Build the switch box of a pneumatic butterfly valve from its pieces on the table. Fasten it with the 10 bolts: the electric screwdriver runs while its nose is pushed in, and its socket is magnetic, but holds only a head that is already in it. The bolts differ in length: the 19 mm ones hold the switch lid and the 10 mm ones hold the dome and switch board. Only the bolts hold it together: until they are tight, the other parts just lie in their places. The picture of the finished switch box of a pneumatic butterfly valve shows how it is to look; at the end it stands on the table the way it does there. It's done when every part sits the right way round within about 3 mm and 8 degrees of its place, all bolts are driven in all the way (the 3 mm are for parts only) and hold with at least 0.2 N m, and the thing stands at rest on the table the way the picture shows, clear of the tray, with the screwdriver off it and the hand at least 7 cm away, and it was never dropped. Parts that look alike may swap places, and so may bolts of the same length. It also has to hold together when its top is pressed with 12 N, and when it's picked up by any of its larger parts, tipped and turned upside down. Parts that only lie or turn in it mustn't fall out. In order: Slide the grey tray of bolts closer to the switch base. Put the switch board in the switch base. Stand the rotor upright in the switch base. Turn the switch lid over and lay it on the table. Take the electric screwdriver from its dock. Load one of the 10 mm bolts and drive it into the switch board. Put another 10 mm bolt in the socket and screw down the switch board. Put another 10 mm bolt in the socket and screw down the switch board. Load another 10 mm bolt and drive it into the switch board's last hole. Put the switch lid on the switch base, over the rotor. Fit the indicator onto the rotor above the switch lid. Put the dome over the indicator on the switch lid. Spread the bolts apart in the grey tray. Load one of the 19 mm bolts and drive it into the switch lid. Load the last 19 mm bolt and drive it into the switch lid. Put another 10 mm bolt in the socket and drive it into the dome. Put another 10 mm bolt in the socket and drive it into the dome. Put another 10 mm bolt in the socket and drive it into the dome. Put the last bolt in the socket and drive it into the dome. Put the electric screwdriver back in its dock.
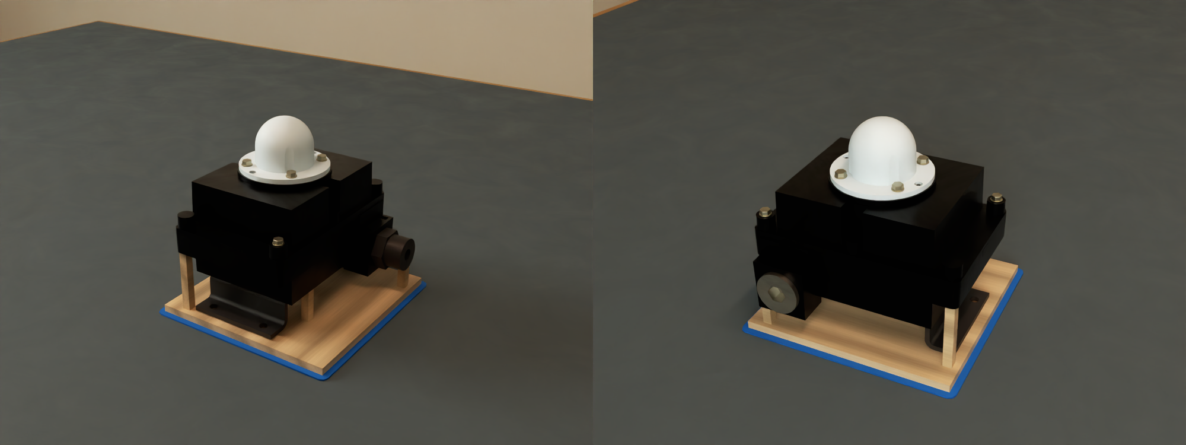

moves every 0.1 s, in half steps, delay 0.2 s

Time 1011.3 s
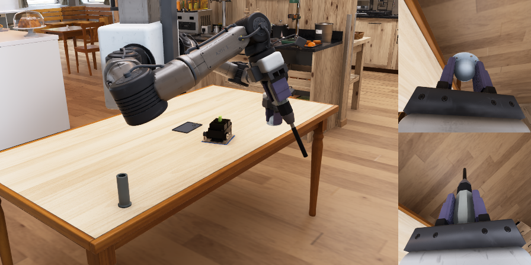C521 R546575504540591487530474408031e463561467 L568638633502600501547500411036e546606710

L491504392500518500500
L491508392498518500500
L491508392498518500500
L493508392498516500500
L495506392500516498500
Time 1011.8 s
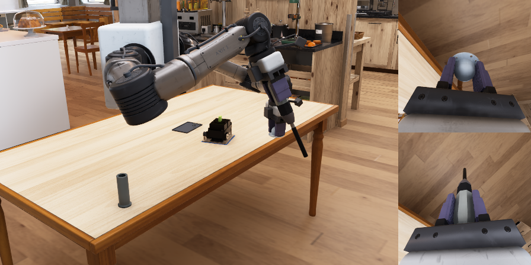C521 R546575504540591487530474408031e463561467 L565640605502600501533500406036e554606685

L493506390500518498500
L492506388498518500500
L491506390498518500500
L493506392500516500500
L493504394500516498500
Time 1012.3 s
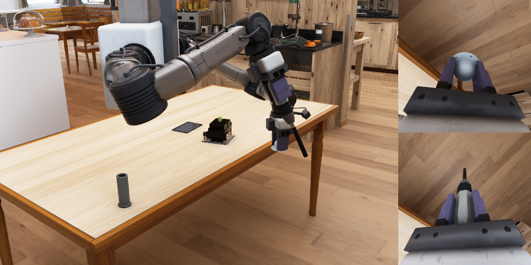C521 R546575504540591487530474408031e463561467 L563642580502600500519500402036e555606663

L491504394498516498500
L491504398498516500500
L495504420498514500500
L498502446
L501502474498504498500
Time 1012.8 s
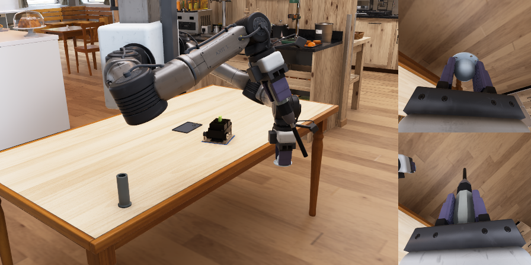C521 R546575504540591487530474408031e463561467 L560643553502600500505500400036e550601636

hold
hold
hold
hold
hold
B500500502
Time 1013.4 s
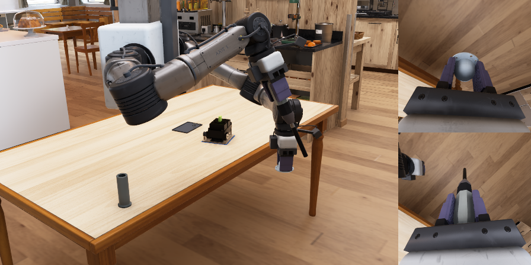C521 R546575504540591487530474408031e463561467 L560644546503600499501499400036e548600629

B498500507
B497501515
B495503524
L500500502502500500500 B493504533
B491504542
L498500500 B489505550
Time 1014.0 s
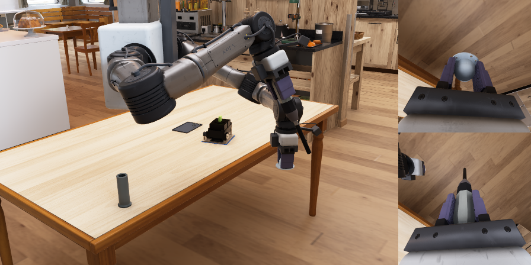C521 R552575512541591489536474410031e471561470 L563643554503600500507500400036e545600637

B488507557
B486509563
B485510569
B484512575
B484514579
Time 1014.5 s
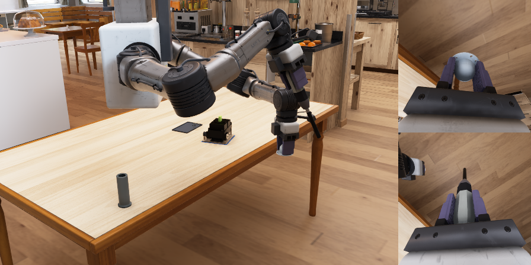C521 R566575541542591498553474420031e495561483 L567643585503600501527500404036e533600662

B484515583
B484517585
B485518587
B485519589
B487520588
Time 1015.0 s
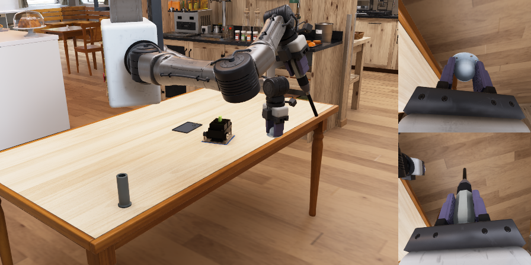C521 R575575589541591510575474439031e525561513 L564643631502600501554500416036e509600695

B489521587
B490521584
B491520582
B493519578
B495518573
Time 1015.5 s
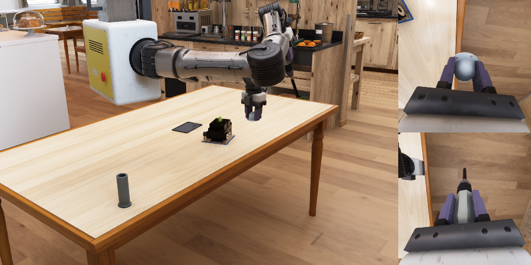C521 R571575643536591522590474464031e547561555 L548643680502600502577500436036e477600724

B497517567
B498515561
B498513554
B499511547
B500509539
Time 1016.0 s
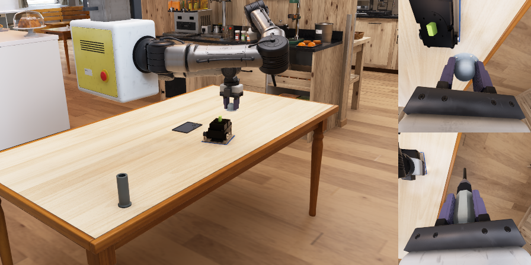C521 R561575680530591529595474484031e555561586 L530643712501600502589500454036e454600738

B500507531
B500505522
B500503513
hold
hold
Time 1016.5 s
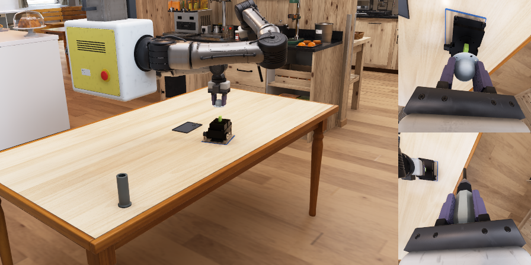C521 R553575699526591533596474495031e558561607 L518644727501600502594500465036e437600745

hold
hold
hold
hold
hold
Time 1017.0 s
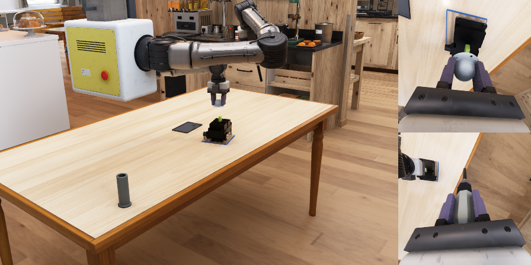C521 R552575700526591533596474496031e558561609 L518644727501600503594500465036e437600745

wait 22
L502504498
L506514496
L508528494
L508542496500502500500
L504552498
L500556500
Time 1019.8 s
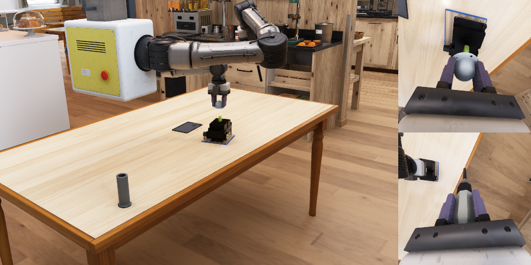C521 R552575700526591533596474496031e558561609 L519646726501600502594500465036e437601744

L500550500
L500540500
L502524500
L502510500
hold
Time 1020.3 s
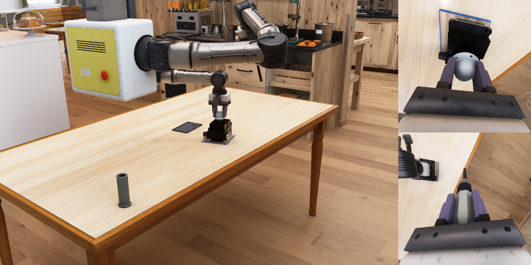C521 R552575700526591533596474496031e558561609 L520659726501600502593500464036e437606740

L500500502
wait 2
L500500500
L500504500
L500508500
L500508502
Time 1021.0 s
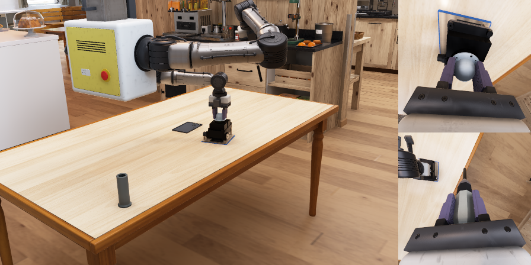C521 R552575700526591533596474496031e558561609 L520661726501600502593500464036e437606739

L500508502
L500506502
L500506500
hold
hold
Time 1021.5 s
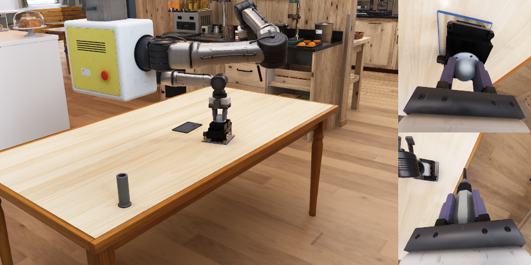C521 R553575700526591533596474496031e558561609 L520662726501600502593500464036e437607739

hold
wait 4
L500502500500498500514
L500502500500498500511
hold
hold
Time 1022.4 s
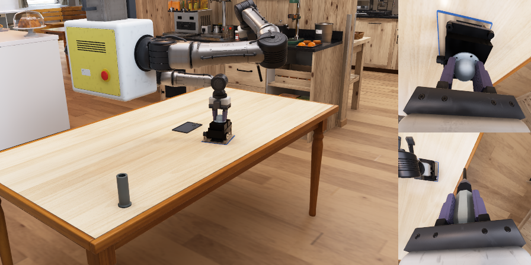C521 R552575700526591533596474496031e558561609 L520662726501600502594500465036e437607739

hold
hold
L500496500
L500488502
L500474502
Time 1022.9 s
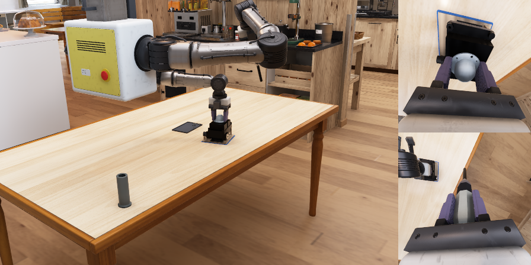C521 R552575700526591533596474496031e558561609 L520663726501600502594500465047e437607739

L502460502
L502456500
L502464500
L500478500
hold
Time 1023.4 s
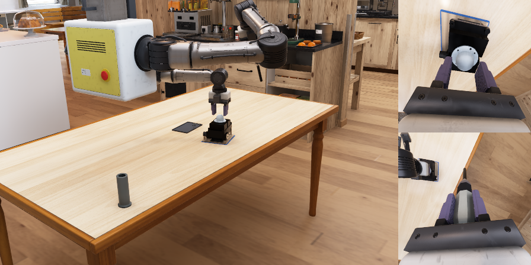C521 R552575700526591533596474496031e558561609 L520654726501600503594500465047e437604741

hold
hold
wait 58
R500496500 L502496500
R500484500e500486500 L502484500e502482500
R500468500e500470500 L502470500e500466502
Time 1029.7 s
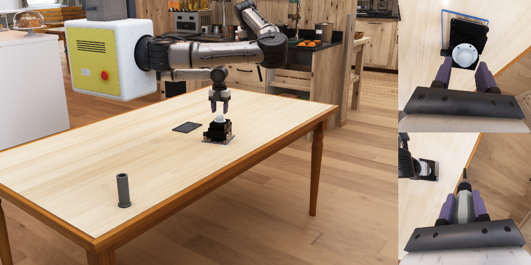C521 R552575700526591533596474496031e558561609 L520653726501600502594500465047e437603741

R502458500e500460500 L502462500e500458500
R502466500e500466498 L500468500
R500480500 L500482500
hold
hold
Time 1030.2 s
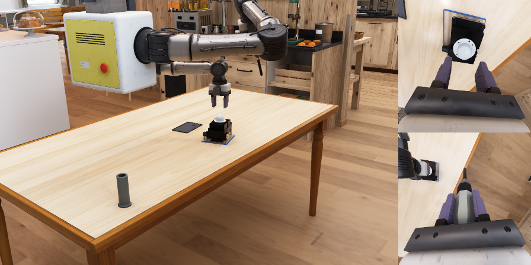C521 R553568700526591533596474496031e558554609 L520646726501600502594500465047e437596742

hold
L500498500
hold
hold
hold
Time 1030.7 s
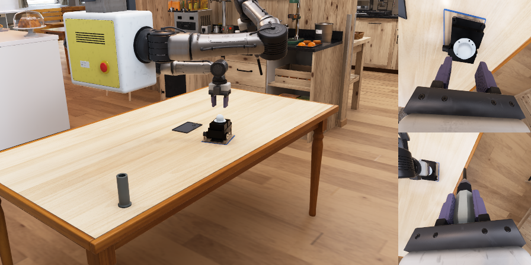C521 R552568700526591533596474496031e558554609 L520645726501600502594500465047e437596742

L500500504500498500466
L493502516498490500500
L483506533498478498500
L466512559498462498500
L455518579496448498500
L453522589496440496500
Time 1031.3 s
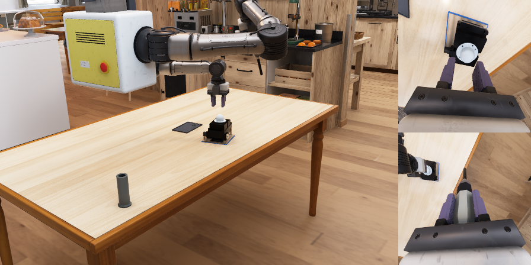C521 R553567700526591533596474496031e558554609 L518646731502600502597499475032e435596743

L453526589496438496500
L455536587494440498500
L455546587494442498500
L455554585494444498500
L455556581494446498500
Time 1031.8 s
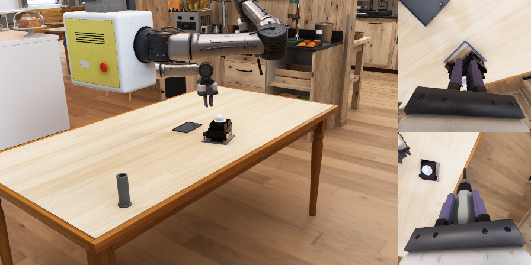C521 R552568700526591533596474496031e558554609 L506653754504600498596497527013e421602753

L457558581494446498500
L457556581494446500500
L460554577494448500500
L464550567494452500500
L472538549496464500500
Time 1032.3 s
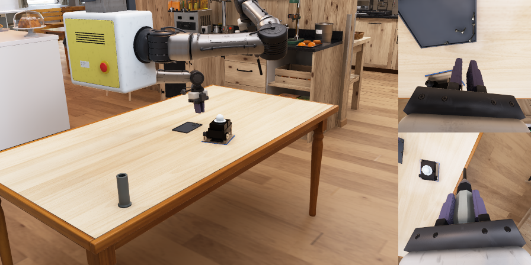C521 R552568700526591533596474496031e558554609 L494668776506600495572499569013e412608755

L483522531498478498500
L493508516500490498500
hold
hold
hold
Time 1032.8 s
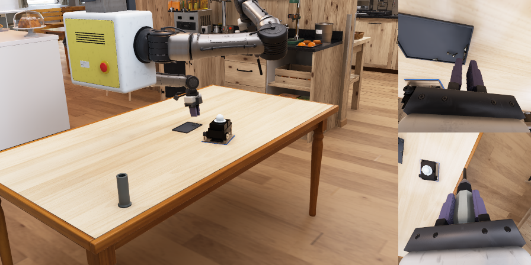C521 R552568700526591533596474496031e558554609 L489675786508599494554500584013e410610755

hold
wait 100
L502502500
L504508498500502500500
L506518496
L510530492500504500500
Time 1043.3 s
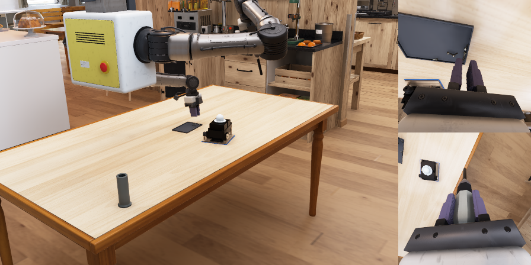C521 R552568700526591533596474496031e558554609 L489675786508599494555500584013e410610755

L512538490500506500500
L512534490500506500500
L506524494
L502514498502502500500
L500510500
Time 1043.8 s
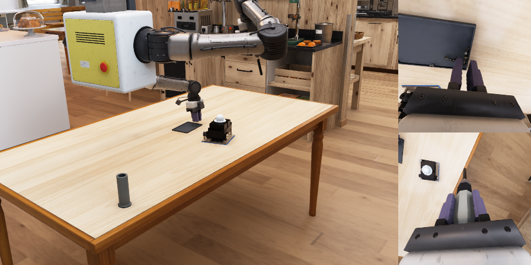C521 R552568700526591533596474496031e558554609 L491682784508599494558501582013e416610751

L502508500
L502506500
L502504500
L500504500
hold
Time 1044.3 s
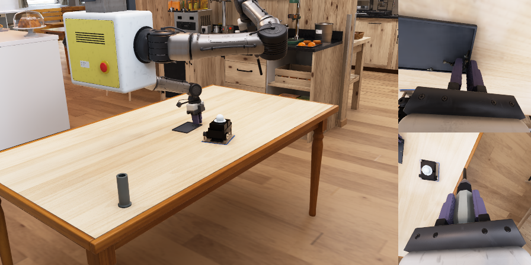C521 R552567700526591533596474496031e558554609 L492685784508600494559500581013e418610749

L500502500500500500487
hold
hold
hold
hold
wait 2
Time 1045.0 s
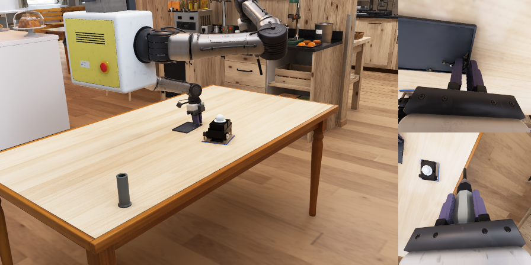C521 R552567700526591533596474496031e558554609 L492685784508600494559500581013e418610749

hold
hold
hold
hold
hold
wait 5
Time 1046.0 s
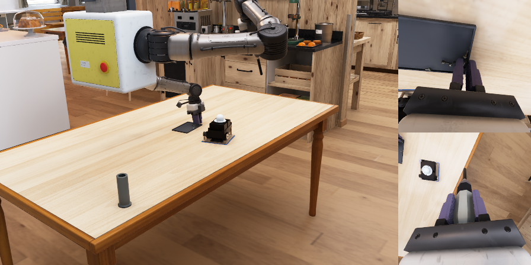C521 R552567700526591533596474496031e558554609 L492685784508600495558500582009e418610749

hold
hold
hold
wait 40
L498504498498502500515
L498504498498502500508
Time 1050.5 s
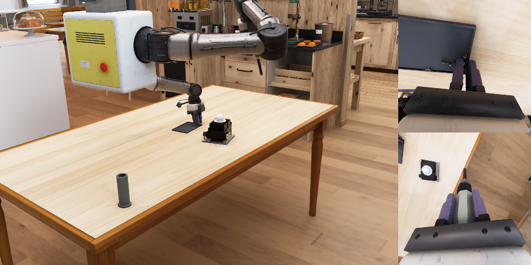C521 R552567700526591533596474496031e558554609 L492685784508600495558500582009e418610749

hold
hold
L500502498
hold
L502498500
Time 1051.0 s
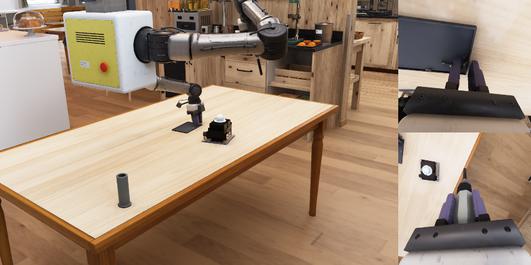C521 R552568700526591533596474496031e558554609 L492685784508599494558500581023e419610749

L500488500
L498474502
L496458504
L496450504
L496458504e477490525
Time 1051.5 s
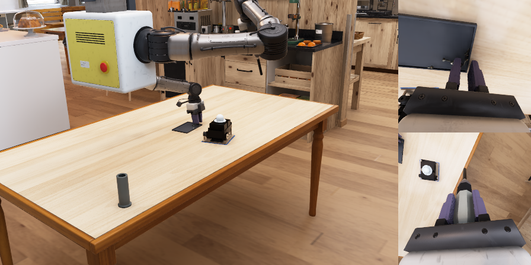C521 R552567700526591533596474496031e558554609 L492683784508599494558500581017e417610750

L498472502
hold
hold
hold
L500500500
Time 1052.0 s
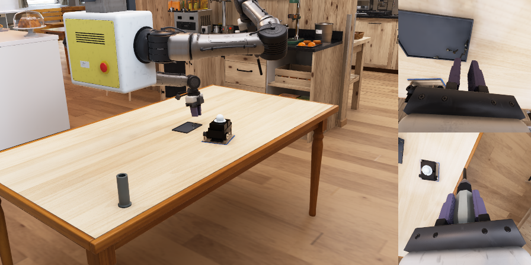C521 R552567700526591533596474496031e558554609 L491674785508599494558500581017e411609755

hold
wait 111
L500500500502500500493
L500508498500502500500
L502520498498506498500
L504532496496508496500
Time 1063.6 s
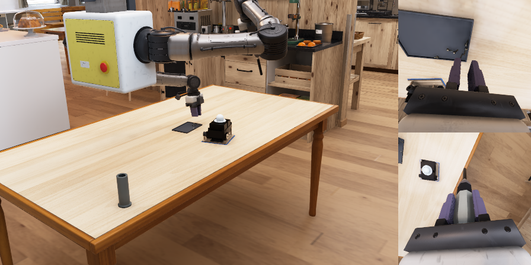C521 R552567700526591533596474496031e558554609 L491674784508600494559500581017e411609755

L504542494496510494500
L502538494496508496500
L500528496498506498500
L502514500
L502510500
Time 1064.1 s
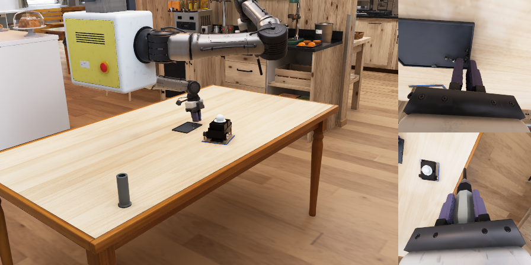C521 R552568700526591533596474496031e558554609 L491683783511599490564501577010e415610751

L502506500
L502504500
L500506500
hold
L500506500500500500490
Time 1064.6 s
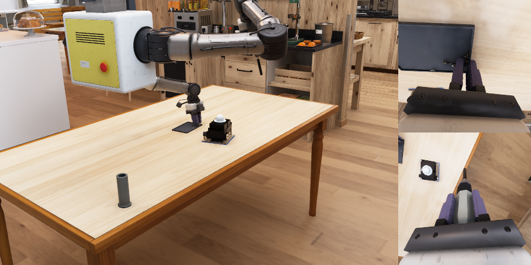C521 R552567700526591533596474496031e558554609 L491684783511599490565500576010e416610750

hold
hold
hold
hold
hold
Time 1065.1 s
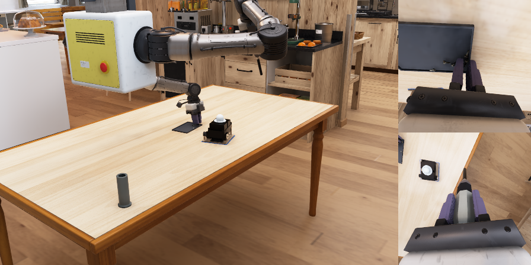C521 R552568700526591533596474496031e558554609 L491684783510599491565500576010e417610750

hold
hold
L500500498
hold
hold
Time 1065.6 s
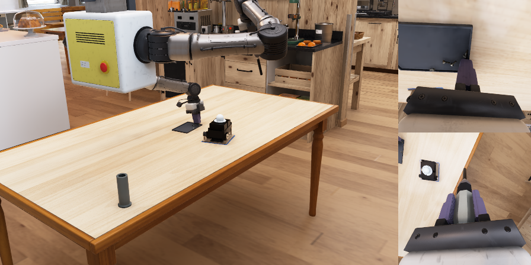C521 R552568700526591533596474496031e558554609 L492684784511599491565500576000e417610750

hold
hold
hold
hold
L500500500500500500514
